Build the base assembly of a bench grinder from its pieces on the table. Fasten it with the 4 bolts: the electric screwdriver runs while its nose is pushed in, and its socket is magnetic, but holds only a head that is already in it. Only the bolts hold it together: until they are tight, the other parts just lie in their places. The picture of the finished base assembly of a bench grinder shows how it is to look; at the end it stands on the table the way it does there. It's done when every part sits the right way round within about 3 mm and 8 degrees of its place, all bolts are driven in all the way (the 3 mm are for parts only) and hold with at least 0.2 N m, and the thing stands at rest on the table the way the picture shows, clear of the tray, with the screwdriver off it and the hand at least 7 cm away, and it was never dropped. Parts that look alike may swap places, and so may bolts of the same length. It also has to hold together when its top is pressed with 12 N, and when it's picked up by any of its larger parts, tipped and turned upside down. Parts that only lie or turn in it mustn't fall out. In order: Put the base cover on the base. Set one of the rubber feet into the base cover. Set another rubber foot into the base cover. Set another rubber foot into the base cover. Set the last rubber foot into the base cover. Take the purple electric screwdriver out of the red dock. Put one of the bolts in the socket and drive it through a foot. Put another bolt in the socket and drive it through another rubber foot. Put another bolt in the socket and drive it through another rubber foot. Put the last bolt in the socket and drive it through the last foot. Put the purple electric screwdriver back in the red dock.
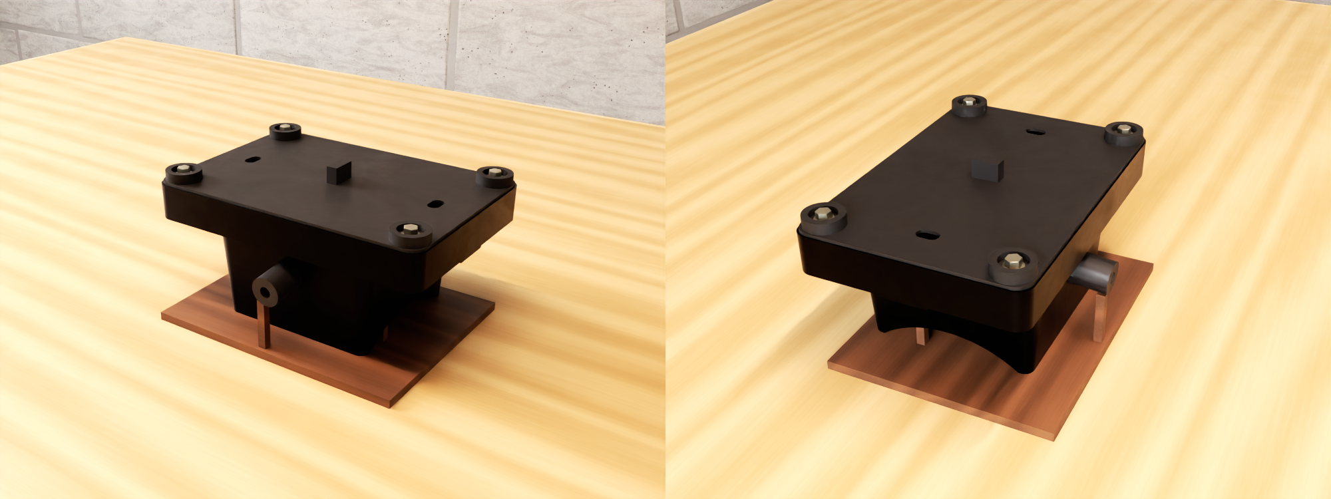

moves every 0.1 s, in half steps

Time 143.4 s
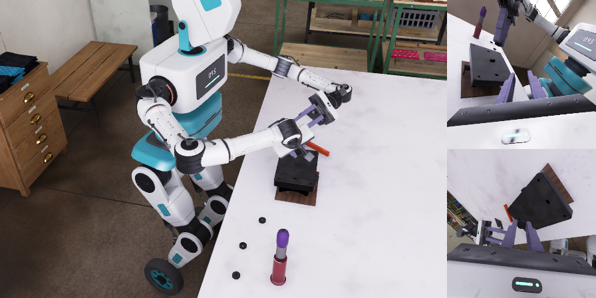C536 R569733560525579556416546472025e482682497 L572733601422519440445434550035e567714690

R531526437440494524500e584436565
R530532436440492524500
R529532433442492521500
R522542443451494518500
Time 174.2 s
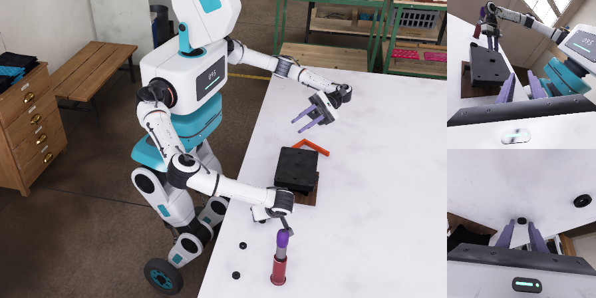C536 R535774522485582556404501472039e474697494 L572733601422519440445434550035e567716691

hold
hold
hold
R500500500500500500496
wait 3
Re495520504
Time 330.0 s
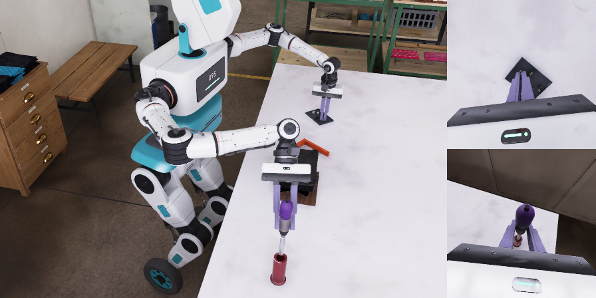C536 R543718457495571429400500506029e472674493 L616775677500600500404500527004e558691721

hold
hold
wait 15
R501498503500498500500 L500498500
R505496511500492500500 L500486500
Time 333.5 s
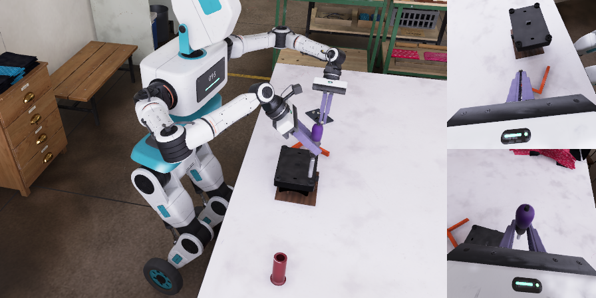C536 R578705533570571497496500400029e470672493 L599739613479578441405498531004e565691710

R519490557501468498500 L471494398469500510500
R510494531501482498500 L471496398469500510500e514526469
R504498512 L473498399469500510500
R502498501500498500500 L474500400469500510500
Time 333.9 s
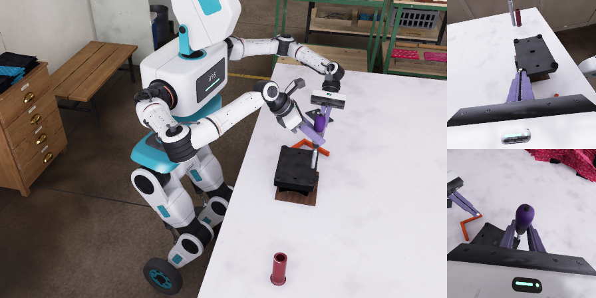C536 R581704541570571508512500401029e473673494 L593738590473561425405498532004e569698703

L474502400468502507500
R500498500 L473504401470502508500
L475506403472500510500
L472508403473500508500
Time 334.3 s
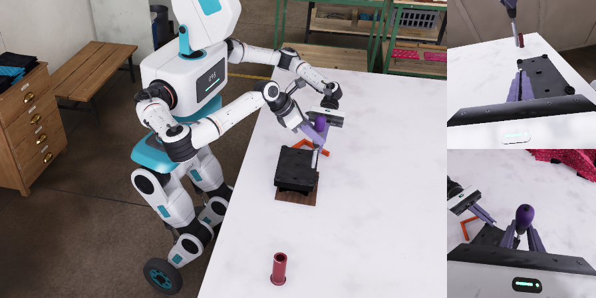C536 R581704541570571509512500401029e473673494 L587739568468540414406499534004e571709691

L472506403474500506500
L471504408478498507500
L473502416482498505500
L479496432489500502500
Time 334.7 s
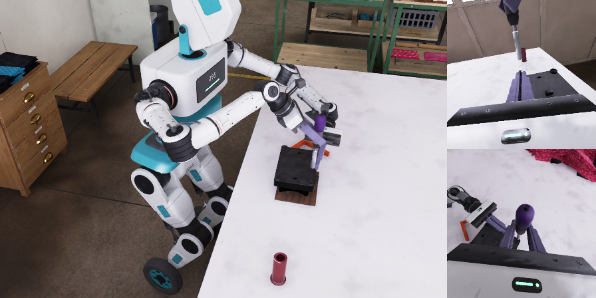C536 R581704541570571508512500401029e473673494 L581740548467524409406500534004e569720676

L483494450494500501500
L490494469
L493496485
L498496496
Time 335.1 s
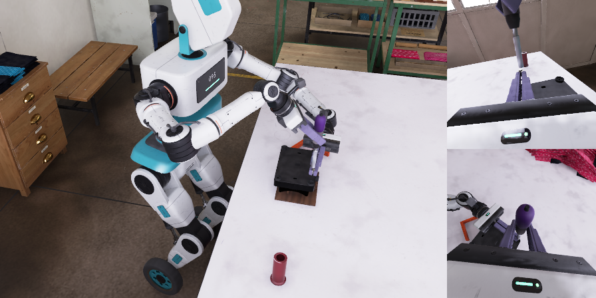C536 R581704541570571509512500401029e473673494 L578739540467521408406500534004e569721670

hold
L500500500499500502500
hold
hold
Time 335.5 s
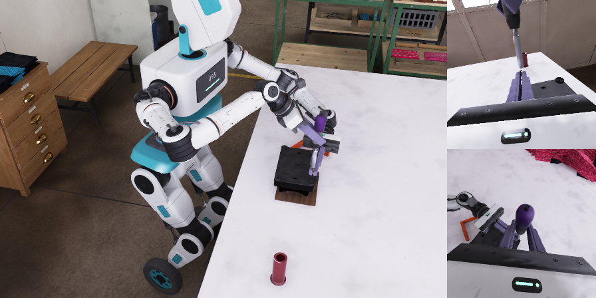C536 R581704541570571509512500401029e473673494 L578739540467520408406500534004e569721670

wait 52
R501498498
R504500498
R504504501
R502506501
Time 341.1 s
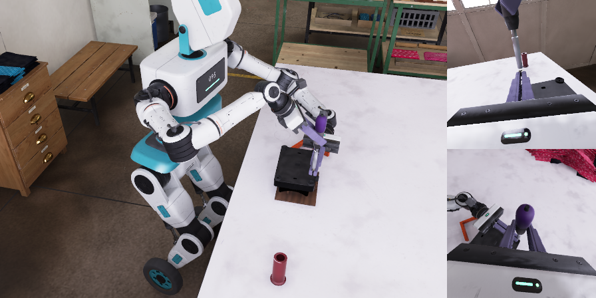C536 R582704541570571509512500401029e474673494 L578739540467520408406500534004e569721670

R500506500
R498506499
R498504499500510500500
R498504496500524500500
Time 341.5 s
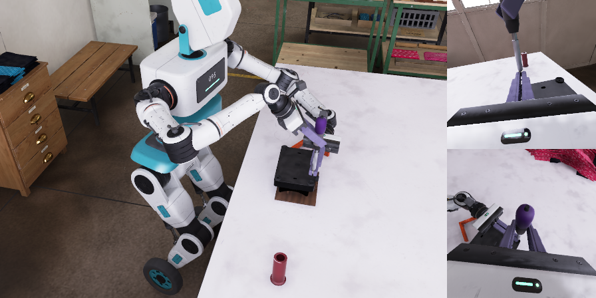C536 R582706540570571507509500400029e474673494 L578739540466521408406500534004e569721670

R499502497498532499500
R501502496497536501500
R499502494499536502500
R499502494500536500500
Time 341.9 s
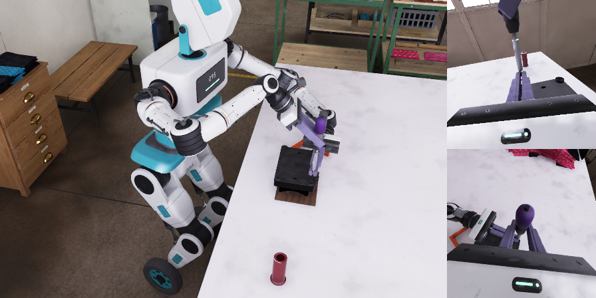C536 R582706540569571488483500401029e480670498 L578739540467521408406500534004e569721669

R499502494500534500500
R498500496499534502500
R498502496500536500500
R498502496500536500500
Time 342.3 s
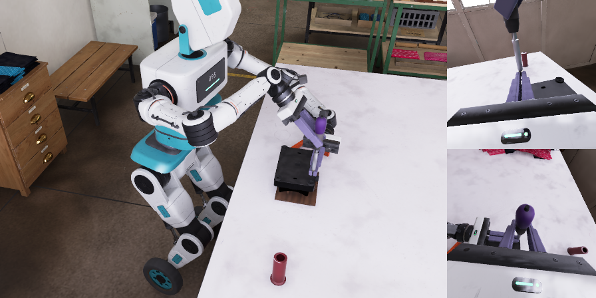C536 R581706539564571470457500410029e488666504 L578739540466521408406500534004e569721669

R498502496500534500500
R498502496499534502500
R497502498499534502500
R497502498499536502500
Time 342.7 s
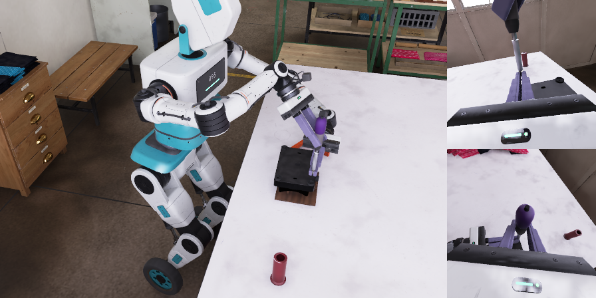C536 R581706538553571454435500424029e496664512 L578739540467521408406500534004e569721669

R497502498500536500500
R497502498500534500500
R498502499500524500500
hold
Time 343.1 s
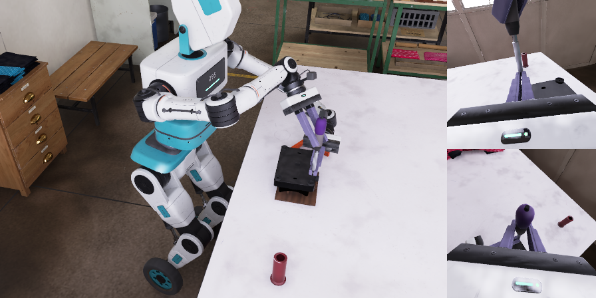C536 R580706537541571442419500442029e503663521 L578739540467521408406500534004e569721669

hold
hold
R500498500499500502500
hold
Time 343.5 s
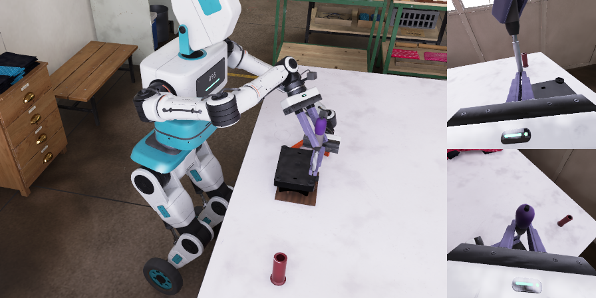C536 R580706537540571442418499442029e503663521 L578739540467521408406500534004e569721669

hold
Re504514498
hold
hold
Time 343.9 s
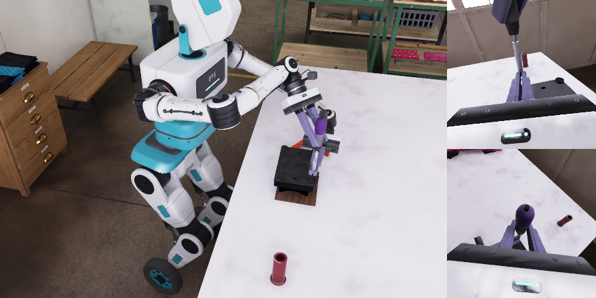C536 R581706537540571442418499442029e503665521 L578739540466521408406500534004e569721669

hold
hold
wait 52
L500500500501500498540
L500500500501500498540
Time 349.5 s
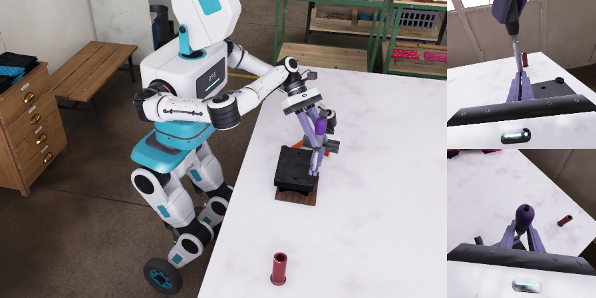C536 R581706537540571442418499443029e503665521 L578739540467521408406500534007e569721669

L499500502500500500540
L499500502500500500540
L500500500500500500530
hold
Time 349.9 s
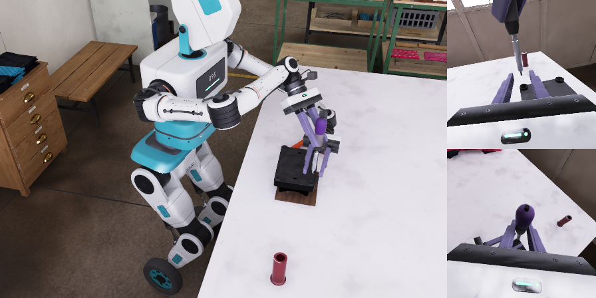C536 R580706537540571442418499443029e503665521 L578739540467521408406500534050e569721670

hold
hold
hold
R499500502 L503500509
R499502502 L508500520
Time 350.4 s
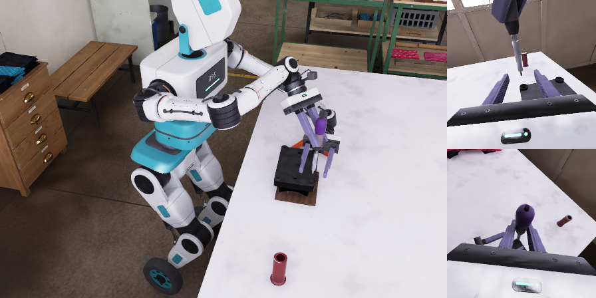C536 R580706537540571442418499443029e503665521 L578739540467521408406500534070e569721670

R499510502 L510500531
R497518501498500499500 L511498537
R497524501 L513498533
R499528502 L509500526
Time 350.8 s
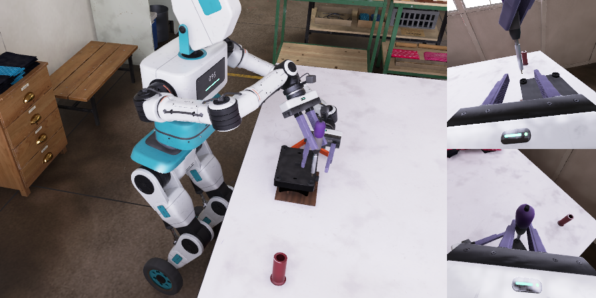C536 R580710538540570442418499442029e504666520 L581739548467521408406500534070e568721676

R497528501 L504500515
R497524501
R499514502 L500500500
R500508500
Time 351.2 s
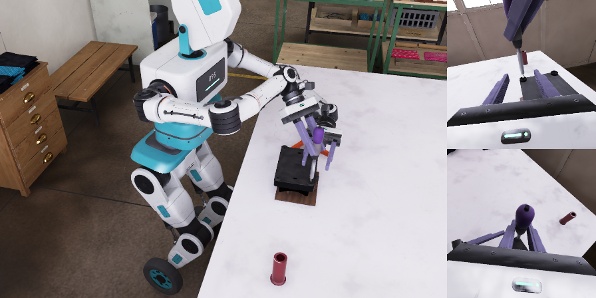C536 R580715538540570442418499443029e504669520 L582739549467521408406500534070e568721677

hold
hold
hold
hold
Re494462505 Le484526491
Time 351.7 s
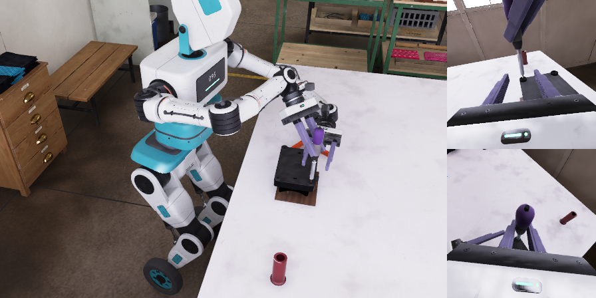C536 R580716538540571442418499443029e504669520 L582739549467521408406500534070e568721677

hold
hold
R499500502
R500498500501500498500
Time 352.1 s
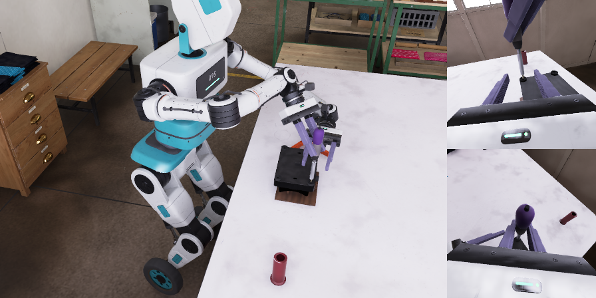C536 R580716538540571442418499442029e503664520 L582739549467521408406500534070e566724676

hold
hold
hold
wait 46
R502500501
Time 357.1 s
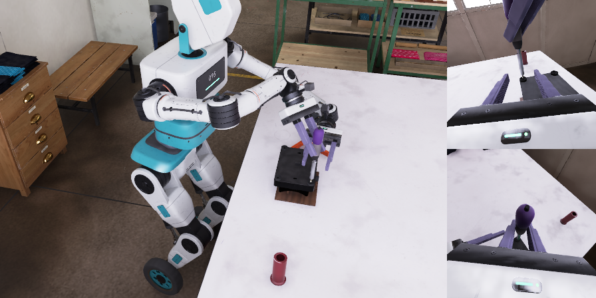C536 R580716538541571442418500442029e503665520 L582739549467521408406500534070e566724676

R502502501
R500504500
R500504500
R500504500
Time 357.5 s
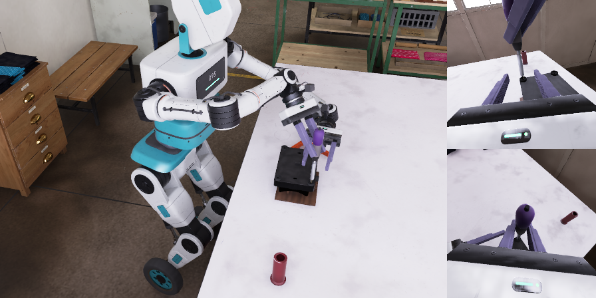C536 R580717538541571442418500442029e503665520 L582739549467521408406500534070e566724676

R499504502
R499504502
R499506502
R499506502
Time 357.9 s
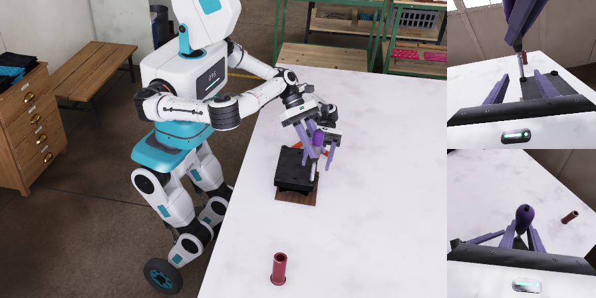C536 R580718538541571442418500442029e503666520 L582739549467521408406500534070e566724676

R499506502
R500504500
R500502500
hold
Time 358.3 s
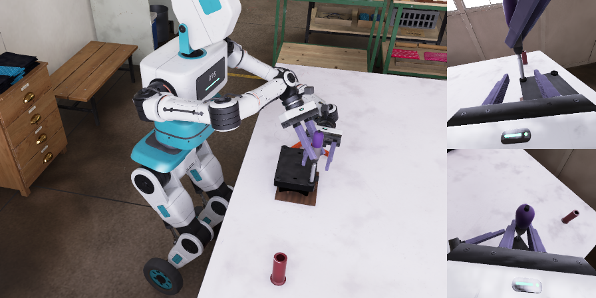C536 R580719538541571442418500442029e504666520 L582739549467521408406500534070e566724676

hold
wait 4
Re498480506
hold
hold
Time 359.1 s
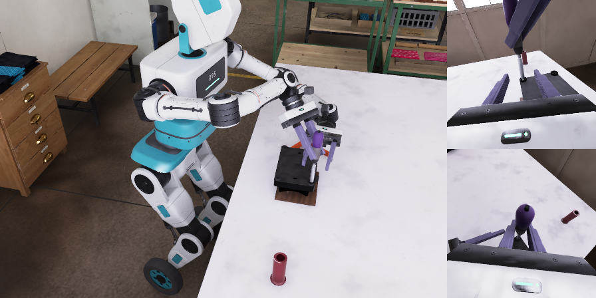C536 R580719538541570442418500442029e503664521 L582739549467521408406500534070e566724676

R500502500
R500504500
R499506502
R499510502
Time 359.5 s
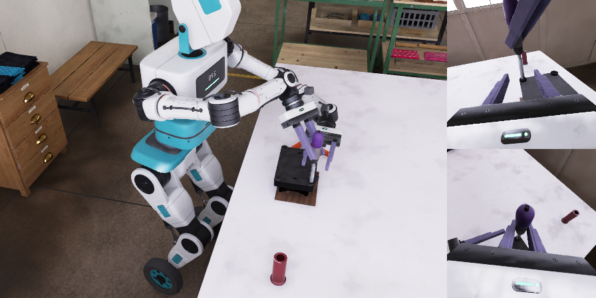C536 R580720538541570442418500443029e503664521 L582739549467521408406500534070e566724676

R500512500
hold
R500510500
hold
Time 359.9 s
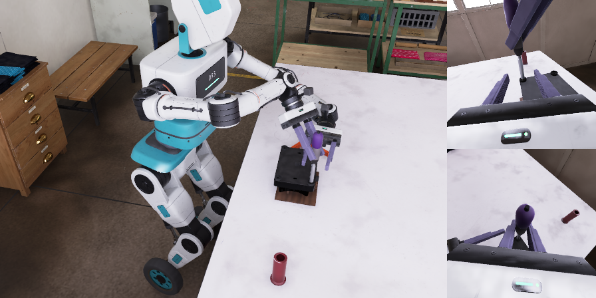C536 R580720538541570442418500443029e504664521 L582739549467521408406500534070e566724676

R500512500
hold
hold
hold
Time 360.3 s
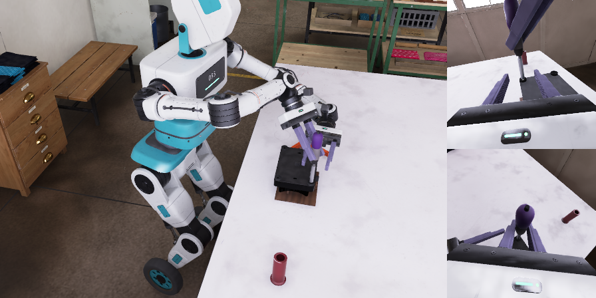C536 R580721538541570441418500443029e504664521 L582739550467521408406500534070e566724676

hold
R500512500
hold
hold
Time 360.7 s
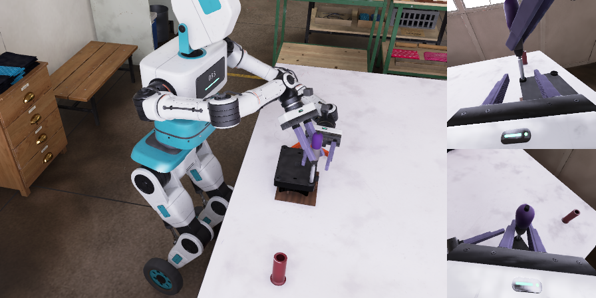C536 R580721538541570441418500443029e504665521 L582739550467521408406500534070e566724676

hold
hold
R502512501
hold
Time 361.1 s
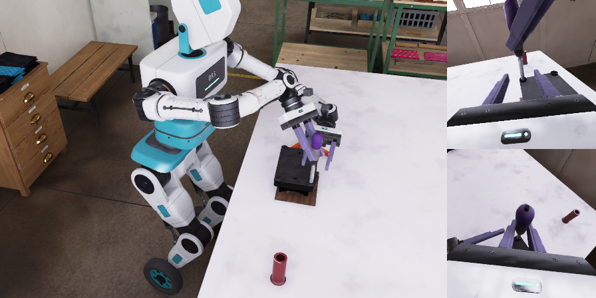C536 R580721538541570441418500443029e504665521 L582739549467521408406500534070e566724676

hold
hold
R500510500
hold
